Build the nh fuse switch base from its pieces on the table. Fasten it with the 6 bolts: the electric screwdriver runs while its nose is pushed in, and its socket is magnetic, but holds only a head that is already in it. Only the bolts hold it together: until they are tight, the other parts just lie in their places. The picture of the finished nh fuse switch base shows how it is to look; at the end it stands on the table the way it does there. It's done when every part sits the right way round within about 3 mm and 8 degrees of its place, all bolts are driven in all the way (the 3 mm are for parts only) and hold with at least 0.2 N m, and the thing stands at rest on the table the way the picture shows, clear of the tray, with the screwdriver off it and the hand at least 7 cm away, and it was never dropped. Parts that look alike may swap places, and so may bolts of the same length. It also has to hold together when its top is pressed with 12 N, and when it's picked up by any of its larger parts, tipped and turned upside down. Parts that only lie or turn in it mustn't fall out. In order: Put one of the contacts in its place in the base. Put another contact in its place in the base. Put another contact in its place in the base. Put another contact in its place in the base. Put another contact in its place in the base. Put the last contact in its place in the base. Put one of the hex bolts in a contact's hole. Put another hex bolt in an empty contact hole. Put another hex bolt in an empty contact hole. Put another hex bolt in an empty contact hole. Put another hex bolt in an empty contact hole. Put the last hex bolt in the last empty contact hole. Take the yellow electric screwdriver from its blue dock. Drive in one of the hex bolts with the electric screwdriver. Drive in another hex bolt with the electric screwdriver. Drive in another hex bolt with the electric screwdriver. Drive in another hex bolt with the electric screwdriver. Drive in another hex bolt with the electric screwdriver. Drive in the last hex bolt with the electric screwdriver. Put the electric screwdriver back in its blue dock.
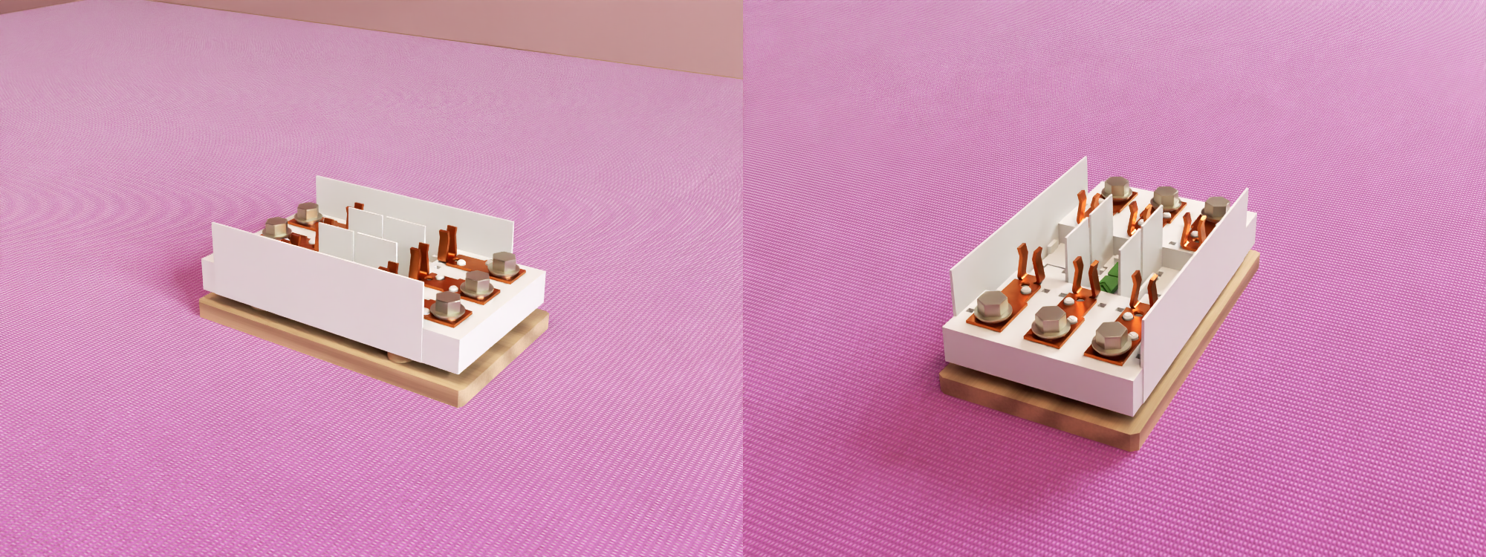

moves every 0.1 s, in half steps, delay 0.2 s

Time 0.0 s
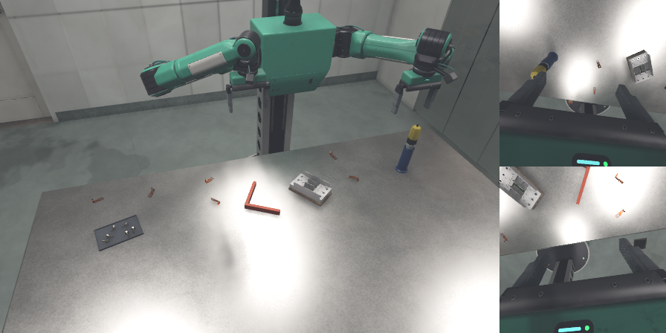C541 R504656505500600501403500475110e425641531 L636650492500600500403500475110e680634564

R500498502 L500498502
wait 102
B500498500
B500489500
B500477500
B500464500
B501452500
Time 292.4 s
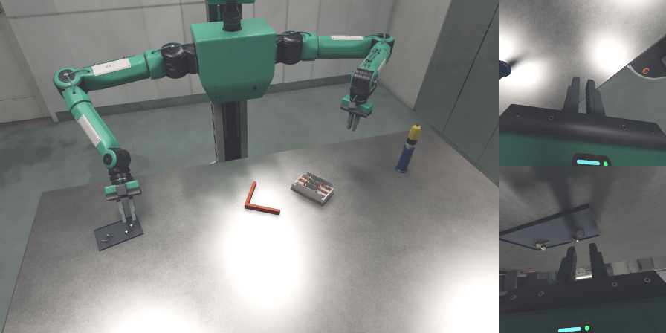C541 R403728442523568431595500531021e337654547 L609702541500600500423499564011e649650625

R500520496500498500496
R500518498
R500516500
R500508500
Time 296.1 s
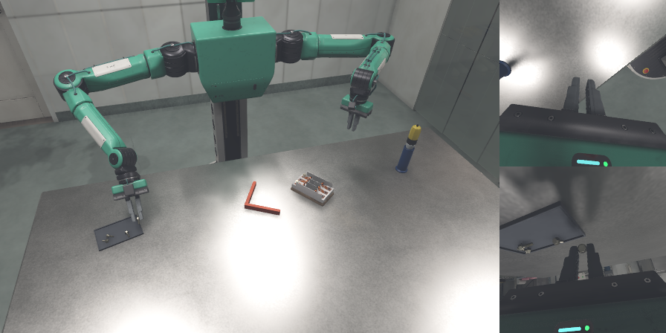C541 R413727443525572436595494530014e340654542 L609702541500600500423499564011e649649625

R608494529527512490500e549506429
R608492527525510490500
R605490525523510491500
R606492527525512492500e563504430
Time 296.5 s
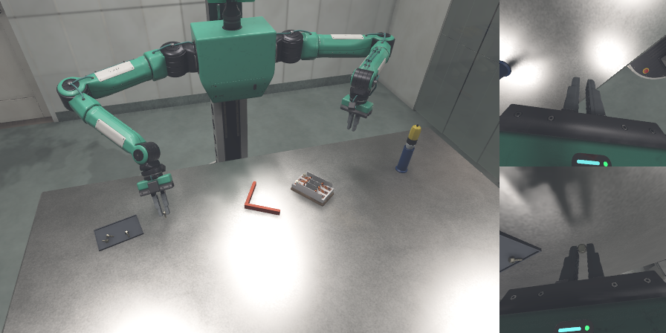C541 R435726448526581447596482520014e348655529 L609702541500600500423499564011e649650625

R606492527525512492500
R604492527525512492500
R604492529525512492500e578504437
R606494529524514494500 Le500494496
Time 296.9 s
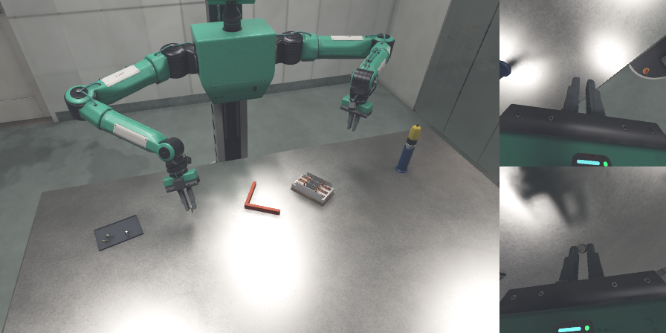C541 R457724453527587460596474508014e360656515 L609702541500600500423499564011e649651625

R607492525524514494500
R606492527524512494500
R604496527524512496500
R603492525524514496500
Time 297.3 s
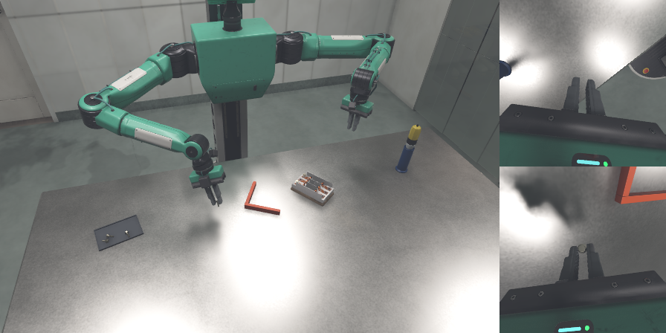C541 R480723459528592473595469493014e377656502 L609702541500600500423500564011e649650625

R602492527524514496500
R602494527524514496500
R604494527524514498500
R605492525524514498500
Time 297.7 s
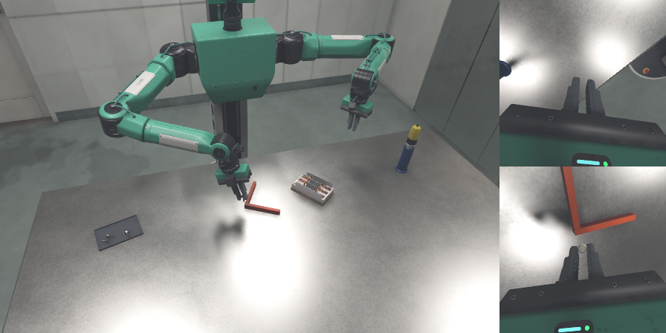C541 R502722464529595488592469478014e396658494 L609702541499600500423499564011e649650625

R605490525524514498500
R604492527524514498500e607508491
R606494527524514500500
R605492525524514500500
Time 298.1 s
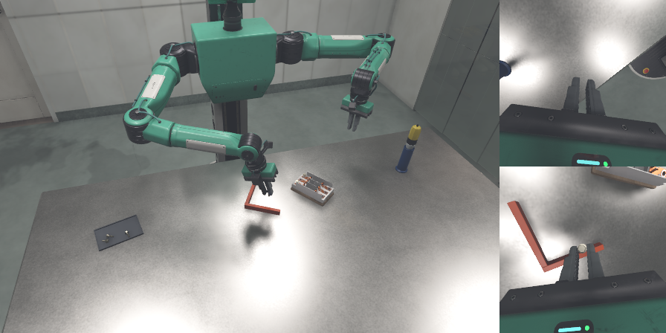C541 R527721470530595504588474461014e423662489 L609702541499600500423499564011e649650625

R604492527524514500500
R606492527524514502500
R604494527524512502500
R605492525524512502500
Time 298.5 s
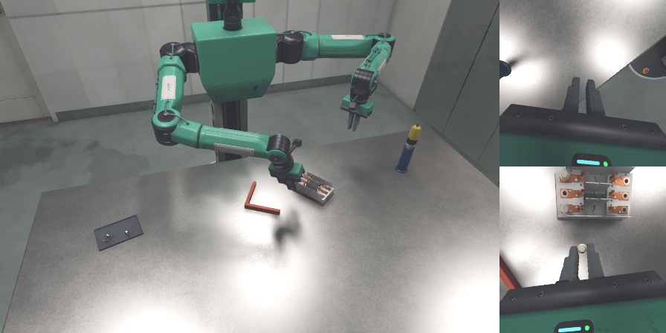C541 R547720475530594517585481450014e441663490 L609702541499600500423499564011e649650625

R597498524522514501500
R591504524522512503500
R567514518516508503500
R537520512508506501500
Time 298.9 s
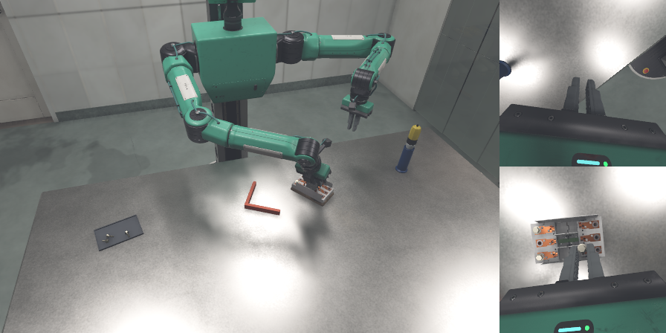C541 R572719480531590532579495439014e472665499 L609702541499600500423499564011e649650625

R510518503
R498508500
R496500502500500500500
hold
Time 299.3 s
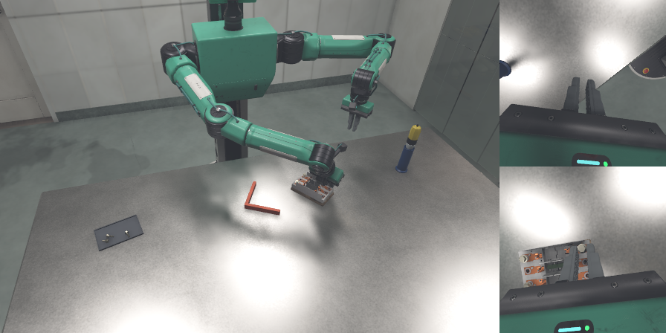C541 R579723482531588536577499436014e479667504 L609702541499600500423499564011e649650625

hold
hold
hold
hold
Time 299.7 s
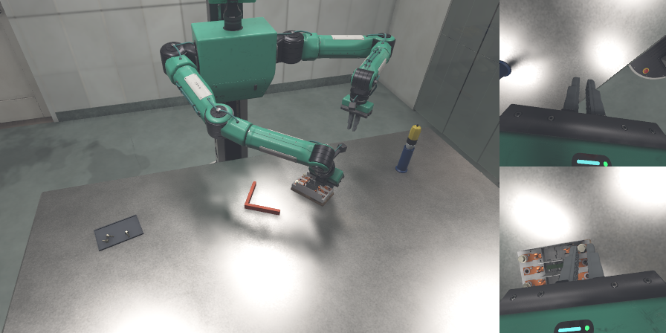C541 R579723482531588536577499436014e479667504 L609702541499600500423499564011e649650625

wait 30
R498498502
R498502504502500504500
R498504504
R498504504502500502500
R496504502
R496506502
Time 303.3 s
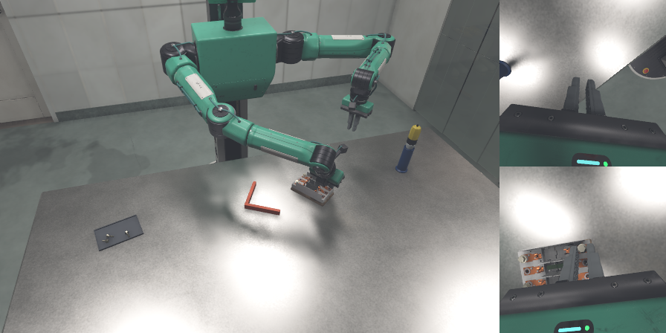C541 R579724482529588537577501436014e481667505 L609702541499600500423499564011e649650625

R498506502
R498504504
R498504504
R496504502
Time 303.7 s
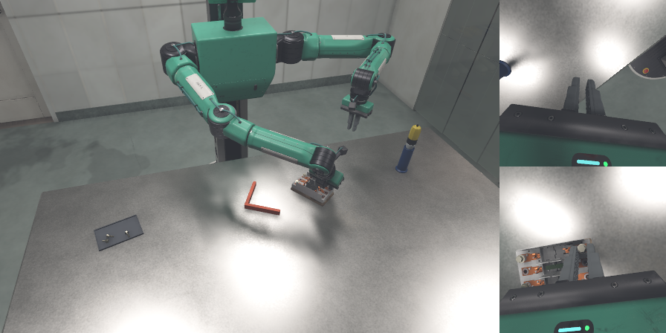C541 R579726482529588538577502436014e481668505 L609702541499600500423499564011e649650625

R496504502
R496506502
R498498502
R496498502
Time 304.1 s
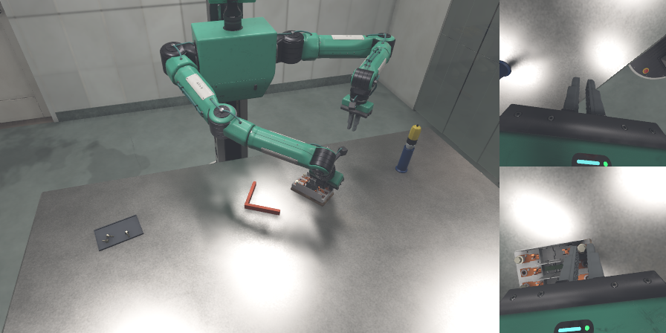C541 R579726482529588538577502436014e481668506 L609702541499600500423499564011e649650625

hold
R496498502
hold
hold
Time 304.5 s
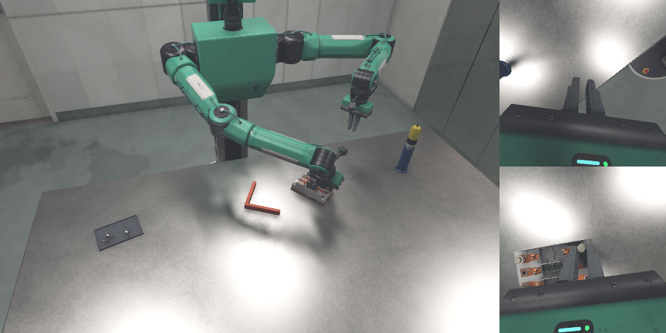C541 R579726482529588538577502436014e481668505 L609702541499600500423499564011e649650625

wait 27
R496498504
hold
R496498504
hold
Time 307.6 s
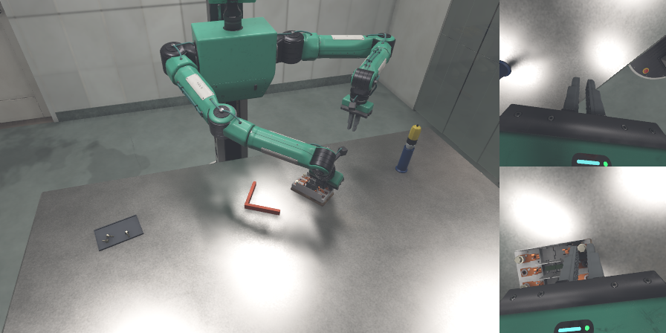C541 R579726482529588538577502436014e481668505 L609702541499600500423499564011e649650625

hold
R498500502
R498502502
R496504504
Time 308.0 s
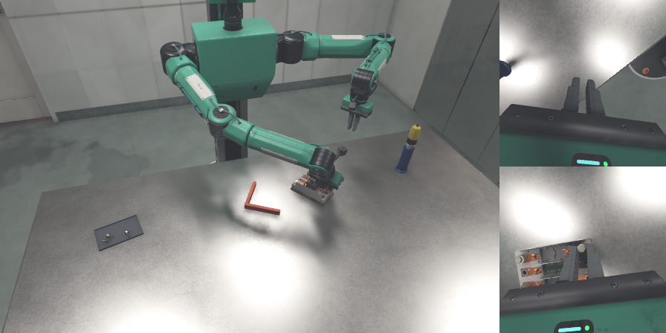C541 R579727483529588538577502436014e481668505 L609702541499600500423499564011e649650625

R496504502
R496504502
R498502504
hold
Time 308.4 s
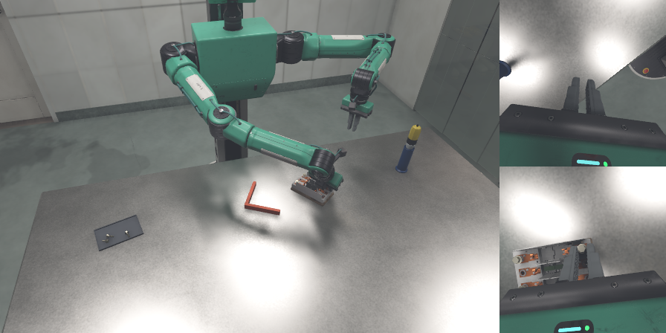C541 R579728483529588538577502436014e481669506 L609702541499600500423499564011e649650625

hold
hold
hold
hold
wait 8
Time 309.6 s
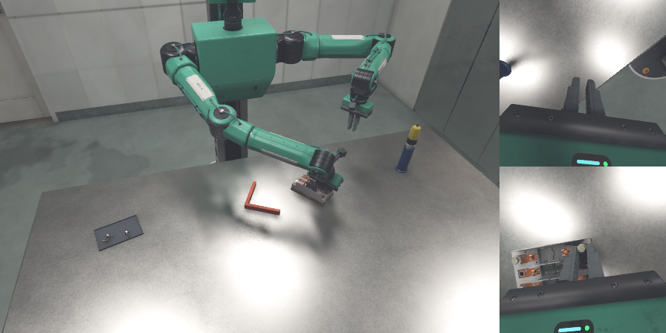C541 R579728483529588538577502436014e481669506 L609702541499600500423499564011e649650625

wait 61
R498498502500500500514
R498498502500500500506
hold
R496494502
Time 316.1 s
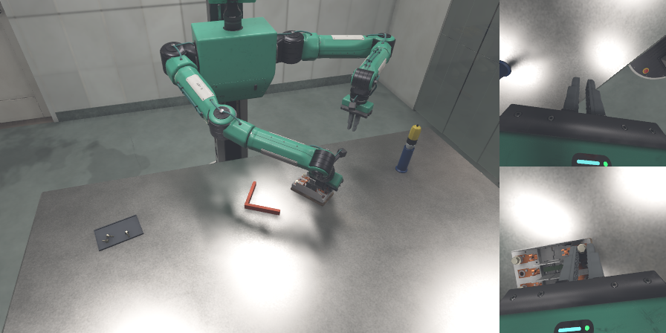C541 R579728483529588538577502436027e482669506 L609702541499600500423499564011e649650625

R494488500
R494480500
R494472498
R486466497498498500500
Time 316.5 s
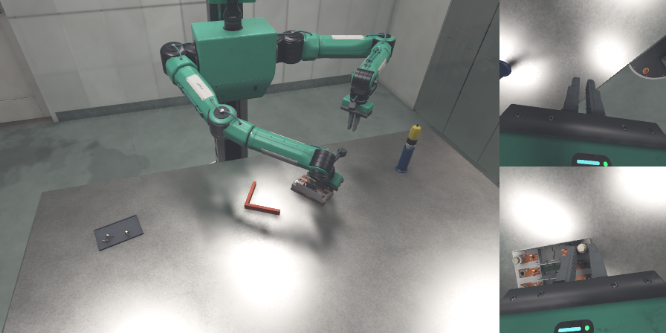C541 R579728482529588538577502436020e481669505 L609702541499600500423499564011e649650625

R472466494494496498500
R445472484486492493500
R415484478481488491500
R395494475477484488500
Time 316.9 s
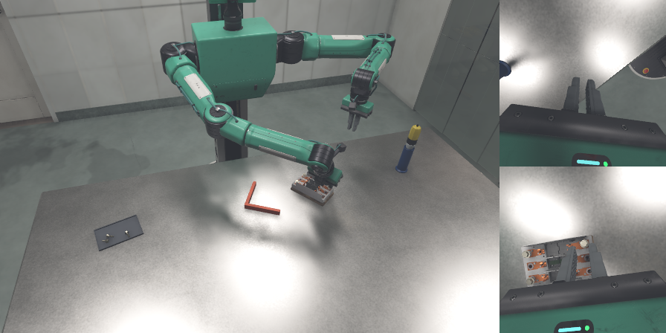C541 R576722481529589536578500437020e477666502 L609702541499600500423499564011e649650625

R393498475475482488500
R391498475475482490500
R393500475474484492500
R394502473474484492500
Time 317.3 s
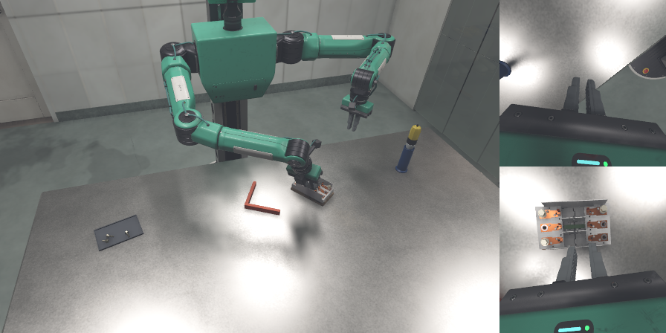C541 R557720476533591524583484447020e451665492 L609702541499600500423499564011e649650625

R396502473474482492500
R396502473472482492500
R395502475472482494500
R395502477474482496500
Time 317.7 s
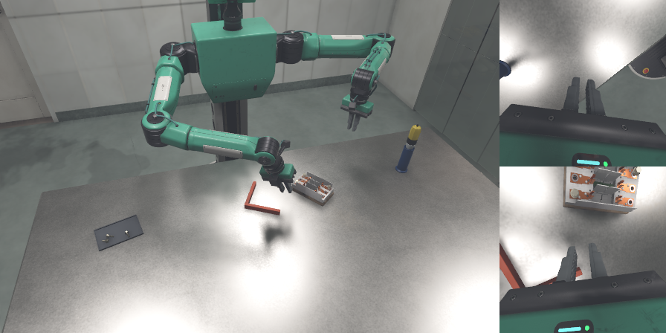C541 R533721470536593509588469464020e420664490 L609702541499600500423499564011e649650625

R395500475474482496500
R396502473472484496500
R394502473472484496500
R394504473472484498500
